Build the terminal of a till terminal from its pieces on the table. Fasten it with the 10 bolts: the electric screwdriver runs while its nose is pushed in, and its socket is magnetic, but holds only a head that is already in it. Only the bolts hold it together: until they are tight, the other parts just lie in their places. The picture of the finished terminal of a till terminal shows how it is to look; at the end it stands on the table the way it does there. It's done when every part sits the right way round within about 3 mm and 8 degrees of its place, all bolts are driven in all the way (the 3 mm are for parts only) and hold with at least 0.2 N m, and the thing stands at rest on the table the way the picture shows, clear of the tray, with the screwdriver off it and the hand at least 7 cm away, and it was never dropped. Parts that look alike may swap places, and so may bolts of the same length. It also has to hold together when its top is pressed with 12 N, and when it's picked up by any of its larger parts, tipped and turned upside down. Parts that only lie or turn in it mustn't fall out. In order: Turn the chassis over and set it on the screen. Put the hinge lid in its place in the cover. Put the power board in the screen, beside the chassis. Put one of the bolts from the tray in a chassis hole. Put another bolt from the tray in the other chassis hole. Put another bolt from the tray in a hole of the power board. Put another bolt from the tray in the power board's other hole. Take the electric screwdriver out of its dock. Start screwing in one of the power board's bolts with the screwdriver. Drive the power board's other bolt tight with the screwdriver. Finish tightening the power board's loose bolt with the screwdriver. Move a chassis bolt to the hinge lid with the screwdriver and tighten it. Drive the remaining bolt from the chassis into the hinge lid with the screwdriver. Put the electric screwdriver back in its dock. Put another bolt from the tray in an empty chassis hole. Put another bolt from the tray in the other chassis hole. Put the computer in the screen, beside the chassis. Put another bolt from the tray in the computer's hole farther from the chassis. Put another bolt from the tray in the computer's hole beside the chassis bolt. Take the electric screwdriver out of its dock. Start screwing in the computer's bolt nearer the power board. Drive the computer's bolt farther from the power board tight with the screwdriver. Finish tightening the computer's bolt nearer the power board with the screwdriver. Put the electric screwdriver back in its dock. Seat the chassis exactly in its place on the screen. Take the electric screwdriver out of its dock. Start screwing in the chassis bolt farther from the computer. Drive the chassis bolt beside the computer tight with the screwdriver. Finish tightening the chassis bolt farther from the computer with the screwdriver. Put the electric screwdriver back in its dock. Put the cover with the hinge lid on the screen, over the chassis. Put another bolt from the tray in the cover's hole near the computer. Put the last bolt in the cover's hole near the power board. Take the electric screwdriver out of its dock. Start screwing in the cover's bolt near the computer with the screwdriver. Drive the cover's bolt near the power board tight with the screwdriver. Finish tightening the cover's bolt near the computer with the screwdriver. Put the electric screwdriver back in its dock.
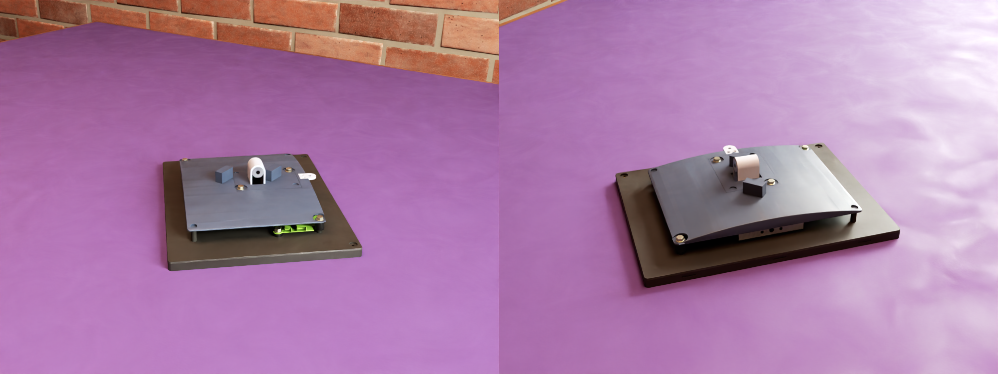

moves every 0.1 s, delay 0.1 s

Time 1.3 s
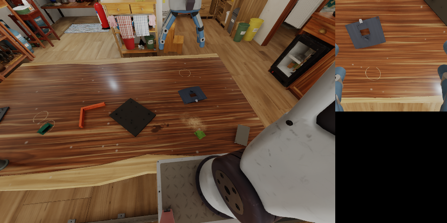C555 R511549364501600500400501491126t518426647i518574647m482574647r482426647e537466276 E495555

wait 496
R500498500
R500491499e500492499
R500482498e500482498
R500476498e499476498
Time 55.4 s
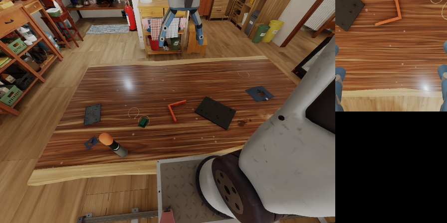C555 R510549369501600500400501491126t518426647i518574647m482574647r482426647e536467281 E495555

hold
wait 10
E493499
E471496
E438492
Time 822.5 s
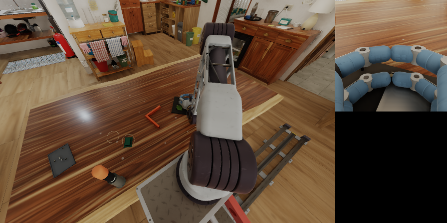C550 R531644410486522597599496515000t518493630i518507630m482509630r482491630e544539374 E466550

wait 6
R500501500
hold
R500501500
R500501500
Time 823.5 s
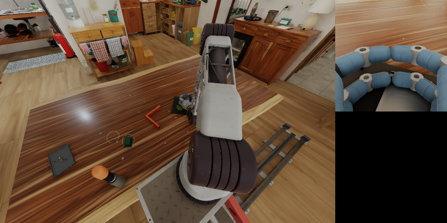C550 R531644410486522597599496515000t518493630i518507630m482509630r482491630e544540375 E466550

hold
hold
hold
hold
hold
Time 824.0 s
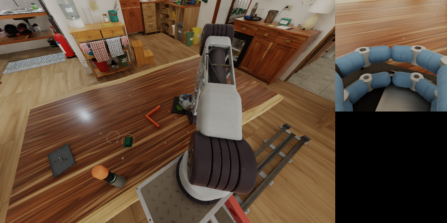C550 R531644410486522597599496515000t518493630i518507630m482509630r482491630e544540375 E466550

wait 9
R500501500
hold
hold
hold
hold
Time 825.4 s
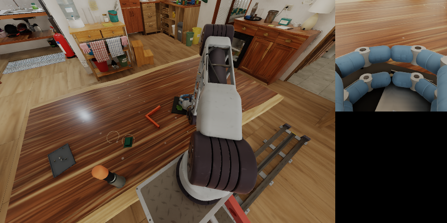C550 R531645410486522597599496515000t518493630i518507630m482509630r482491630e544540375 E466550

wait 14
Rt500500499i500499499m500498499r500502499
Rt500499500i500501500m500499500r500501500
Rt500498501i500503501m500501501r500499501
Rt500497501i500503501
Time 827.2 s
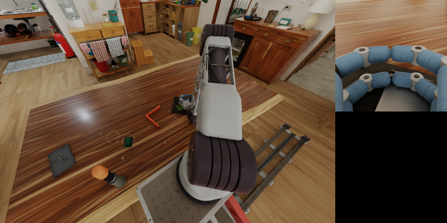C550 R531645410486522597599496515000t518492630i518508630m482509630r482491630e544540375 E466550

Rt500497500i500504500m500503500r500497500
Rt500498500r500498500
Rt500499500i500502500
hold
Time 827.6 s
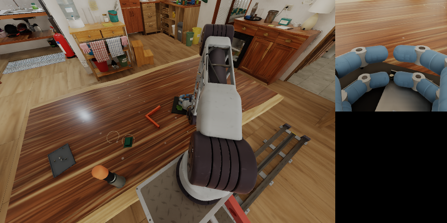C550 R531645410486522597599496515006t518489630i518511630m482511631r482489631e544540375 E466550

hold
hold
hold
hold
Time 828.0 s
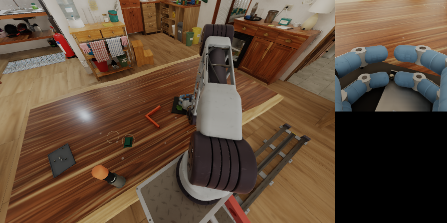C550 R531645410486522597599496515006t518489630i518511630m482512631r482489631e544540375 E466550

hold
hold
R500498500
R500495499
R500492499
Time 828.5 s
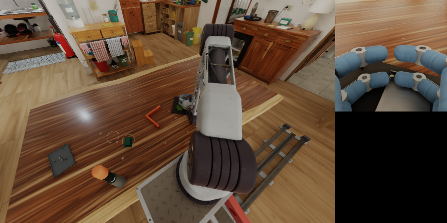C550 R531644409486522597599496515006t518489630i518511630m482512631r482489631e544539374 E466550

R500491500
R500491500
R500492500
R500493501
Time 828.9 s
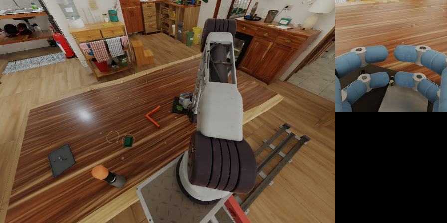C550 R531640409486522597599496515006t518489630i518511630m482512631r482489631e544536373 E466550

hold
hold
hold
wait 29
R500498500
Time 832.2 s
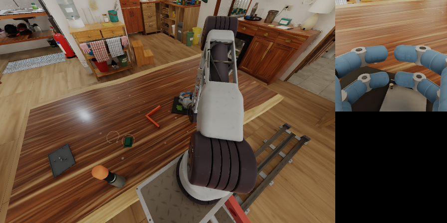C550 R531639410486522597599496515006t518489630i518511630m482512631r482489631e544534373 E466550

R500492500
R498484499500499500500t500499500r500499500
R492473494500497500500
R484466489501494501500
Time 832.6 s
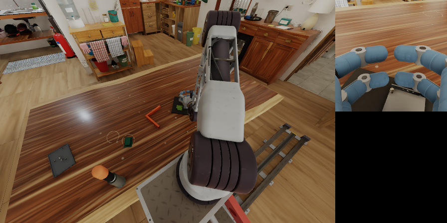C550 R530633409485522596598496517007t518489630i518511630m482512631r482489631e543527370 E466550

R471469481502488502500
R460479476503480503500
R453490475505471503500
R450497476506465503500
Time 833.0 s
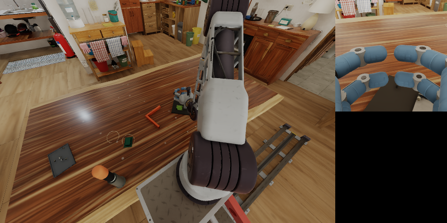C550 R514623400459517590591498542007t518488630i518511630m482512631r482488631e543521366 E466550

R449501474507460503500
R449502472507458502500
R450503472507457501500
R449501472508457500500
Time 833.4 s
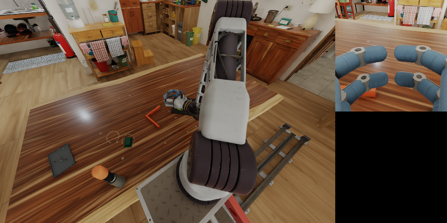C550 R494623389421509561561494579007t518488630i518511630m482512631r482488631e547524367 E466550

R450501472509457499500
R450501471510457498500
R451500472511457497500
R451499473512458496500
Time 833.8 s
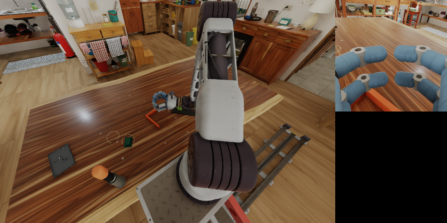C550 R472623375400507506505481598007t518488630i518511630m482512631r482488631e537525369 E466550

R452499473512459496500
R452500472513459496500
R452500472515460496500
R452500473516461497500
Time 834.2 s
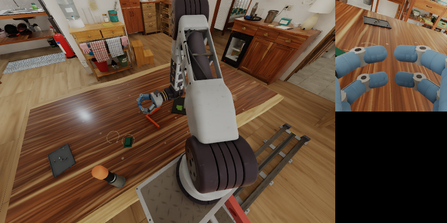C550 R453623362414516451449466579007t518488630i518511630m482512631r482488631e515522368 E466550

R452500472517461497500
R452501472519462497500
R452500472520463498500
R453501472520463499500
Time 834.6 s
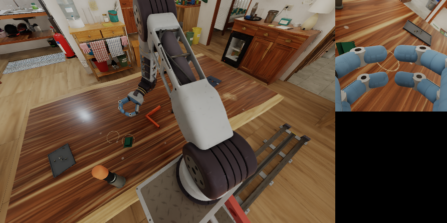C550 R432624348458540418414454521007t518488630i518511630m482512631r482488631e483519355 E466550

R452501473521463500500
R451501474522464501500
R451501475522465502500
R451501474523465503500
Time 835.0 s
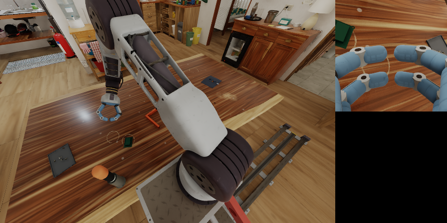C550 R413625338501565424419456461007t518488630i518511630m482512631r482488631e461519339 E466550

R452502475523465504500
R453502476524466506500
R454503477524466507500
R454501476524467508500
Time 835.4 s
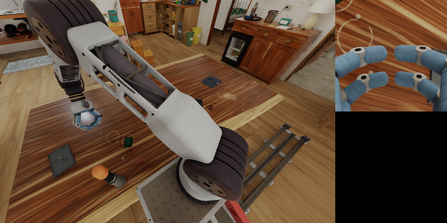C550 R394627329526587458454473415007t518488630i518511630m482512631r482488631e446519319 E466550

R452503476524467509500
R451505476523469510500
R451510476521472510500
R454516478517476509500
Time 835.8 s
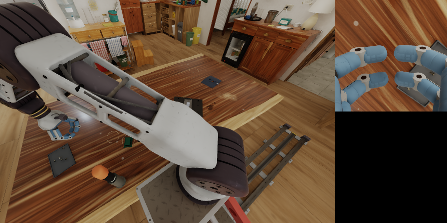C550 R376628322525597496494497400007t518488630i518511630m482512631r482488631e440520303 E466550

R460527482512483507500
R469537487508490505500
R482540492
R493534496502499501500
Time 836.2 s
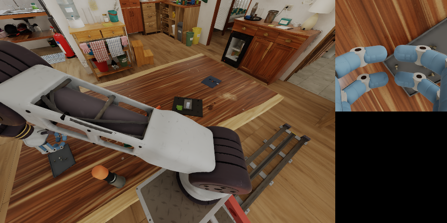C550 R359642315515598516516514402007t518488630i518511630m482512631r482488631e430533291 E466550

R499524500
R500514499
R500506500
R501502500
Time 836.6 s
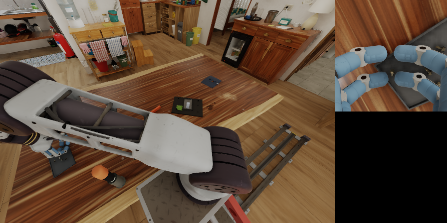C550 R359649314515597517516515402007t518488630i518511630m482512631r482488631e428537291 E466550

hold
hold
hold
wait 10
R500500500499499501500
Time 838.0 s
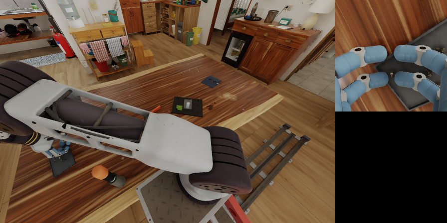C550 R359649314515597517516514402007t518488630i518511630m482512631r482488631e428537291 E466550

R500500500499499502500
hold
hold
hold
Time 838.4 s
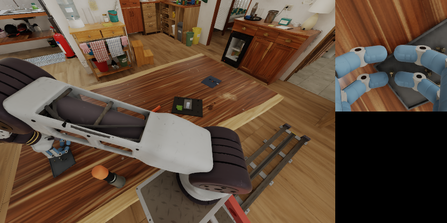C550 R359649314513598516516514402007t518488630i518511630m482512631r482488631e429536291 E466550

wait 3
R498501501
R498503501
R499506501
R500506500
R500505500
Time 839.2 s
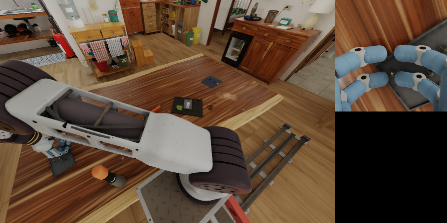C550 R359650315513598516516514402007t518488630i518511630m482512631r482488631e428538292 E466550

hold
hold
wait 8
R500501500
hold
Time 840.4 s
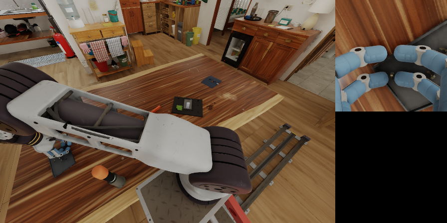C550 R359651315513598516516514402007t518488630i518511630m482512631r482488631e428538292 E466550

R500502500
hold
hold
hold
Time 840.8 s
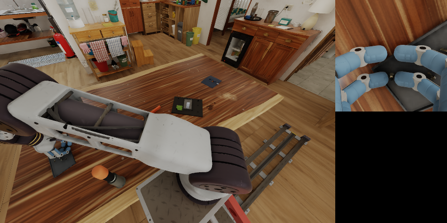C550 R359652315513598516516514402007t518488630i518511630m482512631r482488631e428538292 E466550

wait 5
R500501500
R500502500
hold
hold
hold
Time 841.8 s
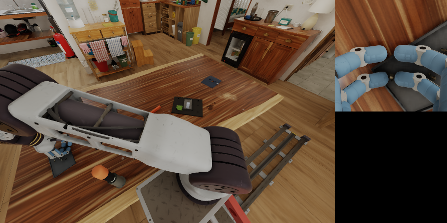C550 R359652315513598516516514402007t518488630i518511630m482511630r482488631e428539292 E466550

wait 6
Rt500501500i500499500m500499500r500501500
Rt500505500i500496500m500496500r500505500
Ri500495500m500495500
Rt500504500i500495500m500495500r500505500
Rt500504500i500495500m500500499r500500499
Rt500500499i500498499m500497498r500504498
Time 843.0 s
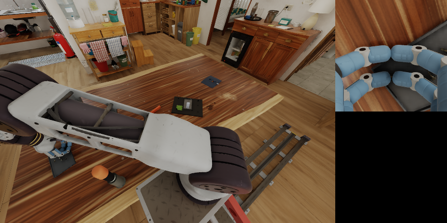C550 R358652315513598516516514402000t519493631i518507631m482509631r482491631e428538292 E466550

Ri500498497m500496497r500504497
Rt500500498i500498497m500496498
hold
Ri500499499
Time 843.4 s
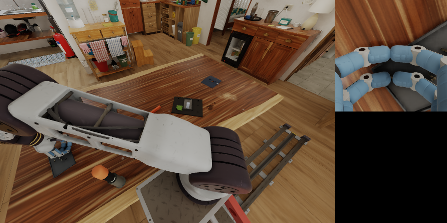C550 R359652315513598516516514402000t518493630i518506629m482509631r482491631e428539292 E466550

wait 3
R500499500
R500496499
R501494499
R500494500
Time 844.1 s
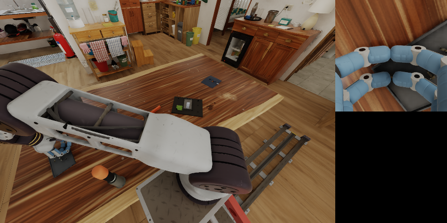C550 R359651314513598516516514402000t518493629i518506629m482509631r482491631e428537291 E466550

R500496501
hold
R500499500
hold
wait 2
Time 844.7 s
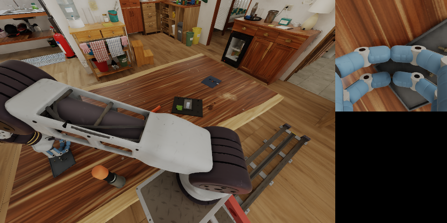C550 R359650315513598516516514402000t518493629i518506629m482509631r482491631e428537291 E466550

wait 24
R500496500
R501489499
R505479501
R512470505499502499500
R521471508497505498500
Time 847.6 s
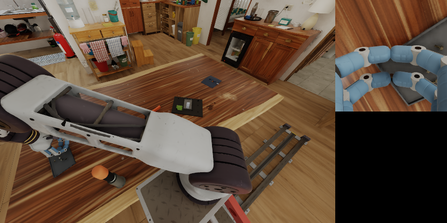C550 R359645315513598516517514402000t518493629i518506629m482509631r482491631e430533291 E466550

R529478509495509496500
R535487511492514494500
R538491512489519492500
R538495513487521491500
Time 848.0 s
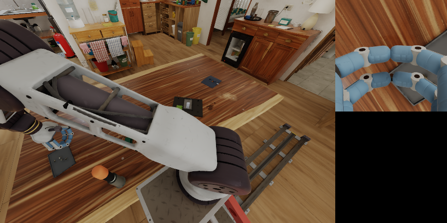C550 R373635319521598505501505400000t518493629i518506629m482509631r482491631e437521298 E466550

R537498512486522492500
R538499512486523493500
R538498512486524493500
R539498513485524493500
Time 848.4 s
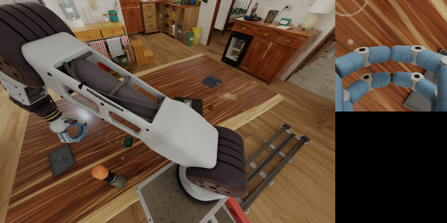C550 R389634323528593478469487406000t518493629i518506629m482509631r482491631e443519310 E466550

R539499514485524494500
R539499515485524496500
R537498515486524496500
R537498515486524497500
